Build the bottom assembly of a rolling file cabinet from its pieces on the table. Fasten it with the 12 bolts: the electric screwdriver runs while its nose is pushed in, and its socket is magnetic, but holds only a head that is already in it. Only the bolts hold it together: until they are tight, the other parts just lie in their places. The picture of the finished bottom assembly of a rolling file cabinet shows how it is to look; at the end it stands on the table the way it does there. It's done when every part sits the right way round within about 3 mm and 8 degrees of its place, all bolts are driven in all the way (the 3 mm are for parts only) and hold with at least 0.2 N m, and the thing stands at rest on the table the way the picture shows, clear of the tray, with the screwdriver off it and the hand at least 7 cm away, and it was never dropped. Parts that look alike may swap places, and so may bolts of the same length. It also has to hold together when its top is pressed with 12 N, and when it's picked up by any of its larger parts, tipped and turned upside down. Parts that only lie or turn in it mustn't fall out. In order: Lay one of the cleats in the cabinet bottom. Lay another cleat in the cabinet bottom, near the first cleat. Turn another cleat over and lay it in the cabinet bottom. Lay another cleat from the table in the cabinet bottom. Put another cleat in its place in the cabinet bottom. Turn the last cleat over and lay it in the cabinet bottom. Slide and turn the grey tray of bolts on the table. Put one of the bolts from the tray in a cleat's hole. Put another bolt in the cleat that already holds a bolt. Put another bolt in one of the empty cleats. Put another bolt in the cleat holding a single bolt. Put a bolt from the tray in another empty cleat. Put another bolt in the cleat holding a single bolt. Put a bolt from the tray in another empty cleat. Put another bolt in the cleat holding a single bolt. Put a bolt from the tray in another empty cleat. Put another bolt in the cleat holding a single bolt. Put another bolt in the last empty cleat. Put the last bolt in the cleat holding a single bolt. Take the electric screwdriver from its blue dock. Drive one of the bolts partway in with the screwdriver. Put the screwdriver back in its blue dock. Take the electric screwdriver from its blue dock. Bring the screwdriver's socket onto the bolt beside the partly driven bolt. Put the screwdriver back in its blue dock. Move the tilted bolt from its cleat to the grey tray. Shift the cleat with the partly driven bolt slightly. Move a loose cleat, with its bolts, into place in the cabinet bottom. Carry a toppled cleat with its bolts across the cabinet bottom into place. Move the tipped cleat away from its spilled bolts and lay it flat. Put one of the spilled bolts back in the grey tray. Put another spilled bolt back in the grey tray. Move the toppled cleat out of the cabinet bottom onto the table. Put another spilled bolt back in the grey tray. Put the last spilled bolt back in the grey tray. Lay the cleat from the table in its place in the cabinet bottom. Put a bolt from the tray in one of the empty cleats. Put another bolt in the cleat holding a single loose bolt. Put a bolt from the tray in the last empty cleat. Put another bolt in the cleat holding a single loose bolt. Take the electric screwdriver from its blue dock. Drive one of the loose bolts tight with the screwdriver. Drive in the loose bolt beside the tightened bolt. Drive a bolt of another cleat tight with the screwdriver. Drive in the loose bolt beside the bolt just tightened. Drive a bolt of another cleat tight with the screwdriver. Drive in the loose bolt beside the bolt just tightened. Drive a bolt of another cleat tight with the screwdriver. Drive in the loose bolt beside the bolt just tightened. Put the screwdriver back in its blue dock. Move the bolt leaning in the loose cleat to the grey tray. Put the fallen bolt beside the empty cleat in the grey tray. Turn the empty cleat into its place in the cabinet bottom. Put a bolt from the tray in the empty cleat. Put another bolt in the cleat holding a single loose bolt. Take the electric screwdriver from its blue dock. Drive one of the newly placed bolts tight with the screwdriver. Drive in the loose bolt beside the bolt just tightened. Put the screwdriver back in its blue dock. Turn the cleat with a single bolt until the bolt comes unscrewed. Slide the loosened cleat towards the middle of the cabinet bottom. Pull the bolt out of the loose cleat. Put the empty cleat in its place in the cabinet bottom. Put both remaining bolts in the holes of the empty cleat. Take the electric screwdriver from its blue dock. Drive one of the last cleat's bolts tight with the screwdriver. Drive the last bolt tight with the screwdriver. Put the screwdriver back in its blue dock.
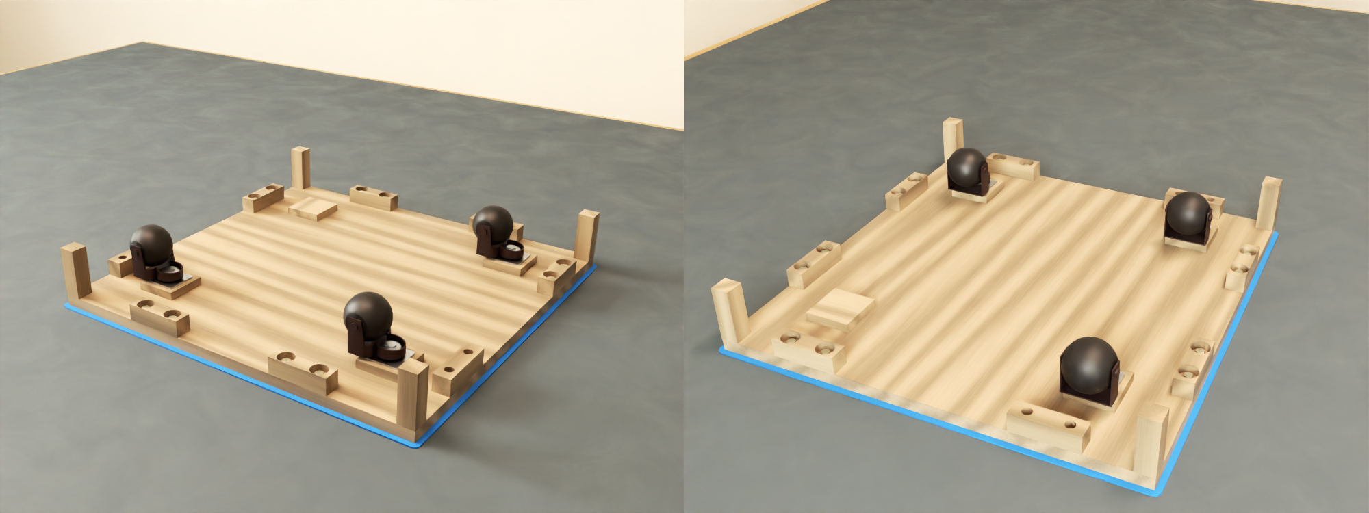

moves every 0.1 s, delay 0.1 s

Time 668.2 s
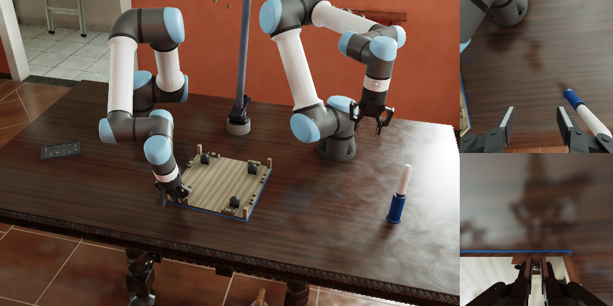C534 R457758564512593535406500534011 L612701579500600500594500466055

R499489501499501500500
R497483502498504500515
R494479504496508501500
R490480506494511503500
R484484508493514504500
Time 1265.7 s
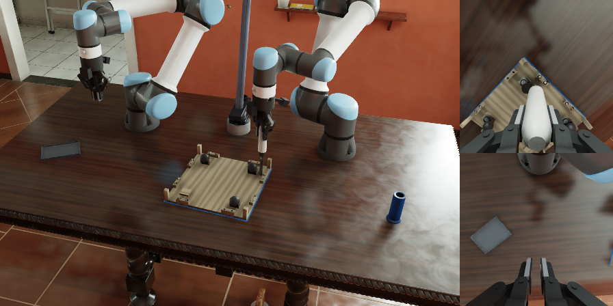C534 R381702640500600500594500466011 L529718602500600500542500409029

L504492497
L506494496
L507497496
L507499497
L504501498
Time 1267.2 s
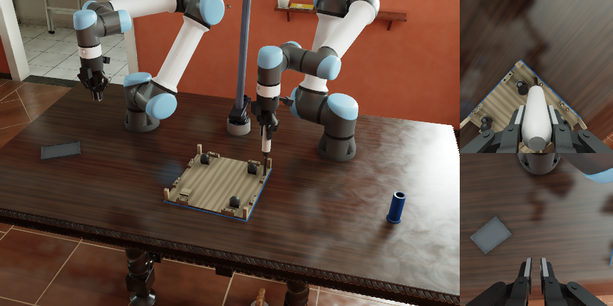C534 R381702640500600500594500466011 L532717599500600500542500409029

hold
hold
hold
hold
hold
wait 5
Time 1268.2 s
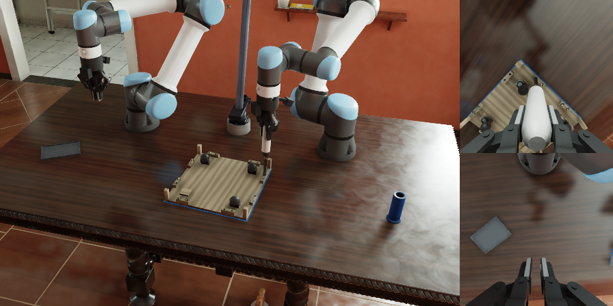C534 R381702640500600500594500466011 L532717599500600500542500409029

hold
hold
hold
hold
hold
hold
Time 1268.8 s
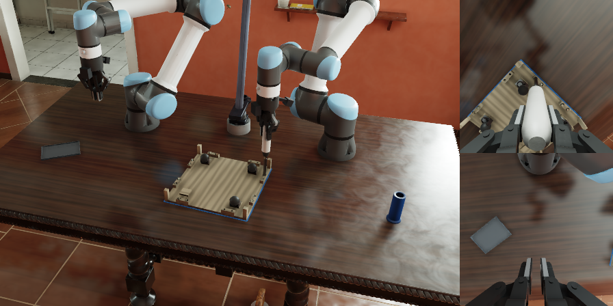C534 R381702640500600500594500466011 L532717599500600500542500409029

hold
hold
hold
hold
hold
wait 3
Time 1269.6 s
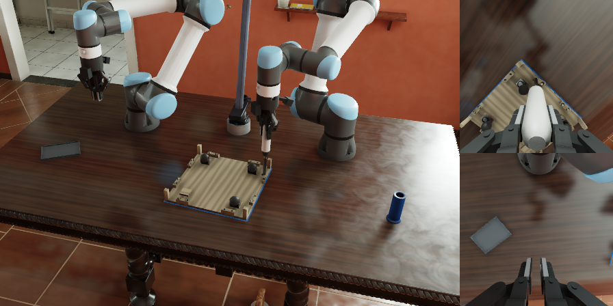C534 R381702640500600500594500466011 L532717600500600501542501409029

hold
hold
hold
hold
hold
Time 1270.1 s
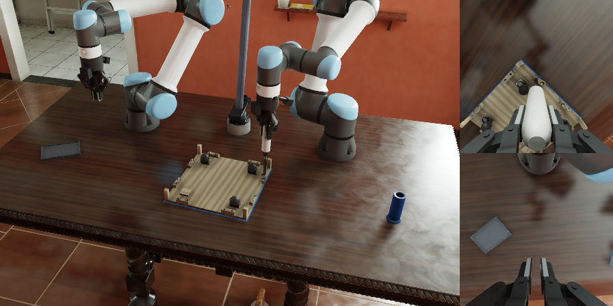C534 R381702640500600500594500466011 L532717600500600501542501409029

hold
hold
hold
hold
hold
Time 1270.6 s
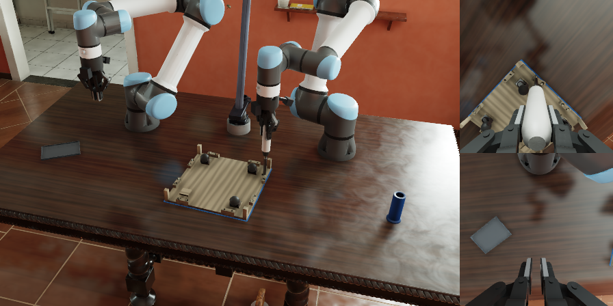C534 R381702640500600500594500466011 L532717600500600501542500409029

hold
hold
hold
hold
hold
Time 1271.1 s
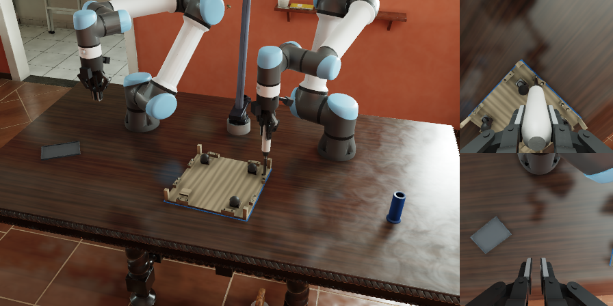C534 R381702640500600500594500466011 L532717600500600501542501409029

hold
hold
hold
hold
hold
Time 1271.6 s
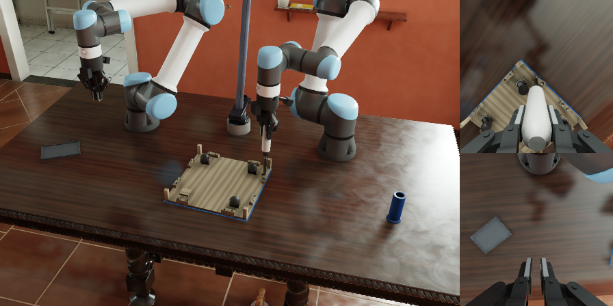C534 R381702640500600500594500466011 L532717600500600501542500409029

hold
hold
hold
hold
hold
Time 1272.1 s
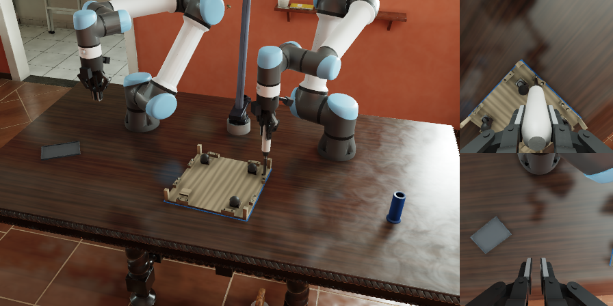C534 R381702640500600500594500466011 L532717600500600501542501409029

hold
hold
hold
hold
hold
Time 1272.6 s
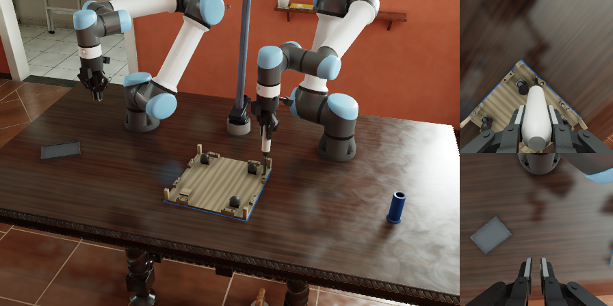C534 R381702640500600500594500466011 L532717600500600501542501409029

hold
L500505500
L500507500
L500506501
hold
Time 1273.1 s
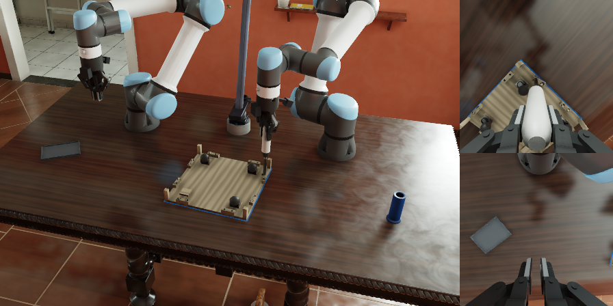C534 R381702640500600500594500466011 L532718600500600501542500409029

hold
hold
L501505500
hold
hold
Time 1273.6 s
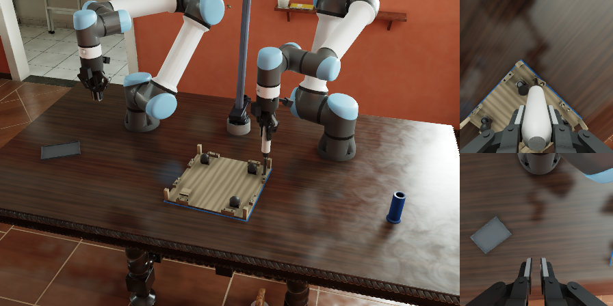C534 R381702640500600500594500466011 L532718600500600501542501409029

L500506501
hold
L501505501
hold
hold
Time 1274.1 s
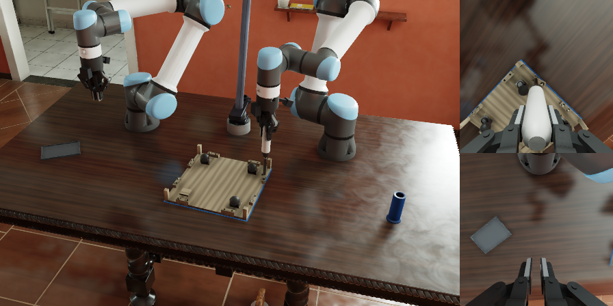C534 R381702640500600500594500466011 L532718600500600500542500409029

hold
L500506501
hold
hold
hold
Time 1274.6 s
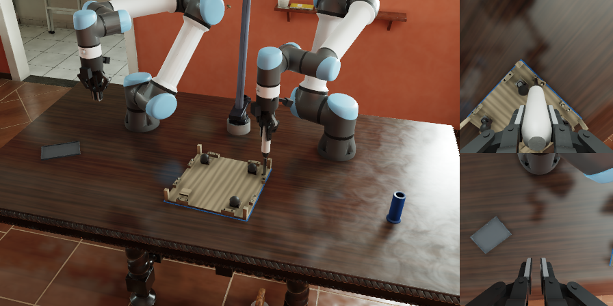C534 R381702640500600500594500466011 L532718600500600500542500409029

L501505500
hold
hold
hold
hold
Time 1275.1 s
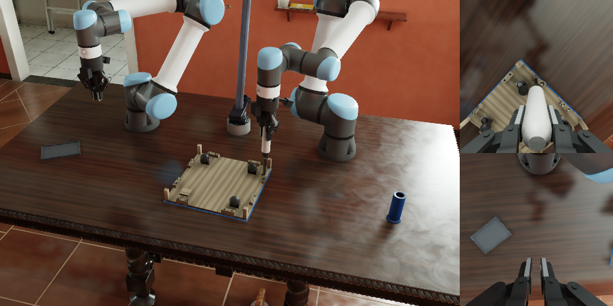C534 R381702640500600500594500466011 L532718600500600501542500409029

hold
hold
hold
hold
hold
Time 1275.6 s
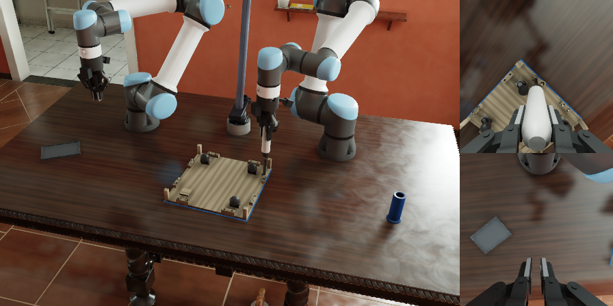C534 R381702640500600500594500466011 L532718600500600501542500409029

L501506501
hold
hold
hold
hold
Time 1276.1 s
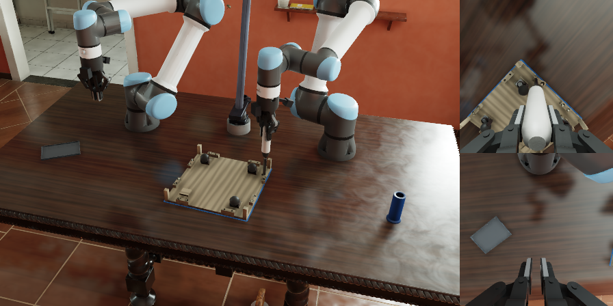C534 R381702640500600500594500466011 L532718600500600500542500409029

hold
hold
hold
hold
hold
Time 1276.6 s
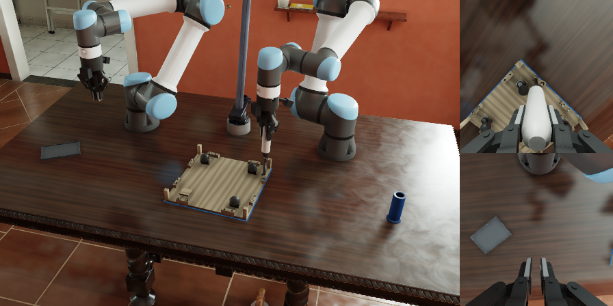C534 R381702640500600500594500466011 L532718600500600500542500409029

hold
hold
hold
hold
hold
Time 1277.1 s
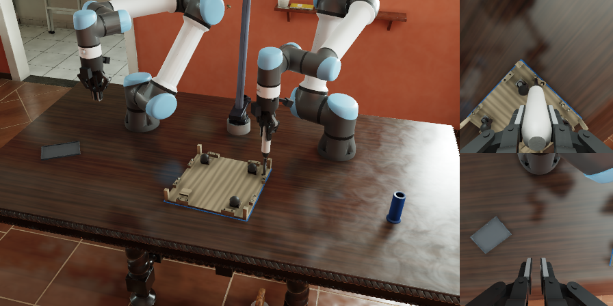C534 R381702640500600500594500466011 L532718600500600500542500409029

hold
hold
hold
hold
L500505501
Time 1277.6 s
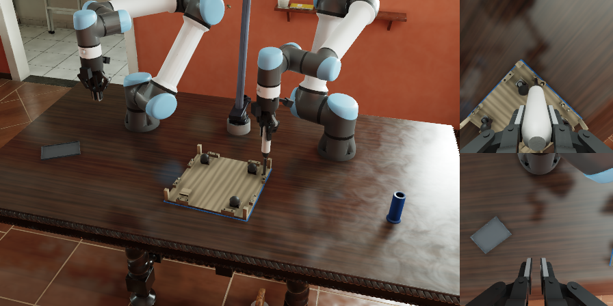C534 R381702640500600500594500466011 L532718600500600500542500409029

L500503500
L500500500
L500498500
L500497500
hold
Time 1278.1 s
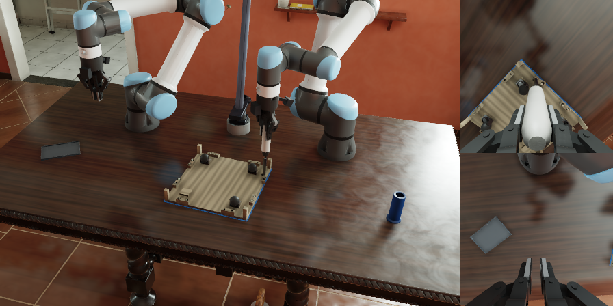C534 R381702640500600500594500466011 L532717600500600501542500409029

hold
hold
hold
hold
hold
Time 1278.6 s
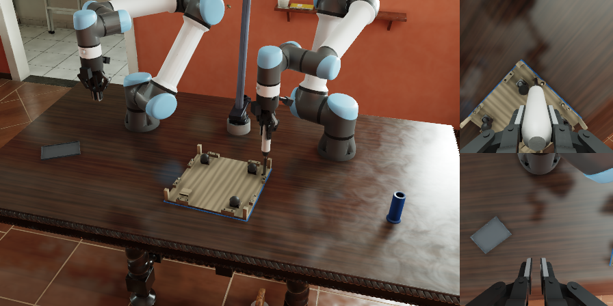C534 R381702640500600500594500466011 L532717600500600501542500409029

hold
hold
hold
hold
hold
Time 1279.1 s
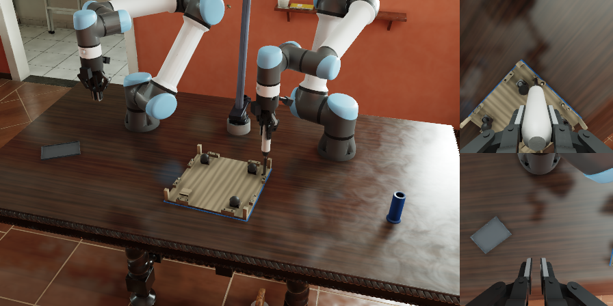C534 R381702640500600500594500466011 L532717600500600501542501409029

hold
hold
hold
hold
hold
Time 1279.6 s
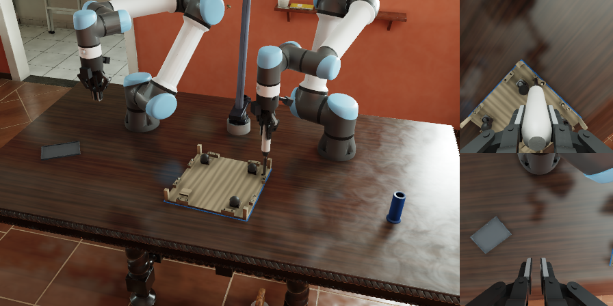C534 R381702640500600500594500466011 L532717600500600501542501409029

hold
hold
hold
hold
hold
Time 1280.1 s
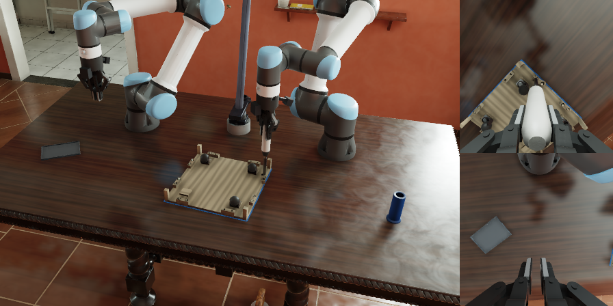C534 R381702640500600500594500466011 L532717600500600501542501409029

hold
hold
hold
hold
hold
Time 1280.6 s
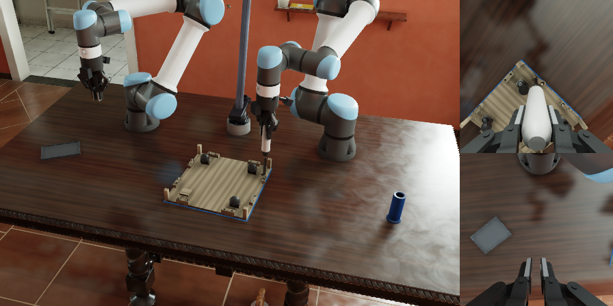C534 R381702640500600500594500466011 L532717600500600501542501409029

hold
hold
hold
hold
hold
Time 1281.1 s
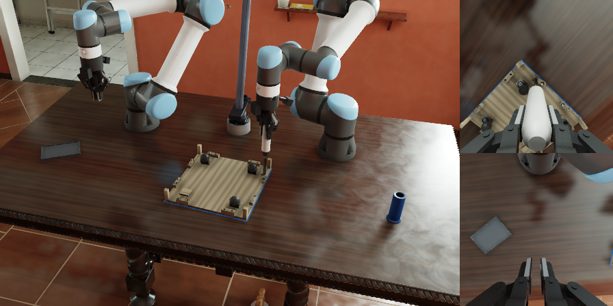C534 R381702640500600500594500466011 L532717600500600501542501409029

hold
hold
hold
hold
hold
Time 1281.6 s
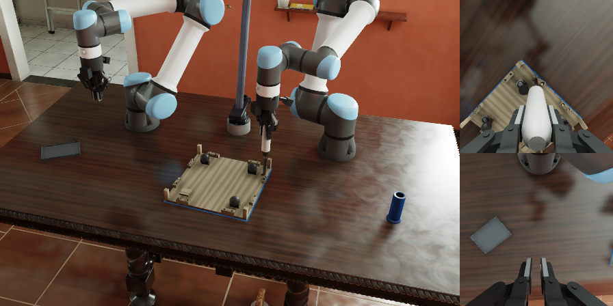C534 R381702640500600500594500466011 L532717600500600501542501409029

hold
hold
hold
hold
hold
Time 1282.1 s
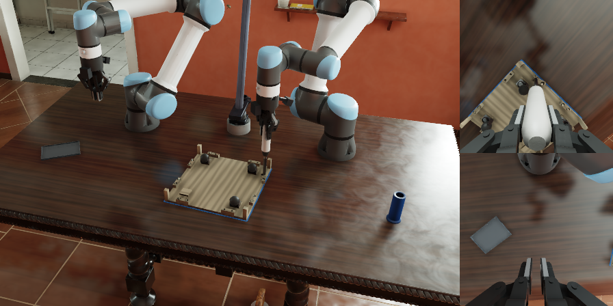C534 R381702640500600500594500466011 L532717600500600501542501409029

hold
L500499500
hold
hold
L500499500499500500500
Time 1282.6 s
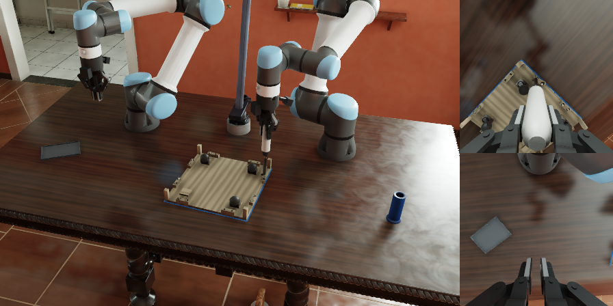C534 R381702640500600500594500466011 L532717600500600501542501409029

hold
hold
hold
hold
hold
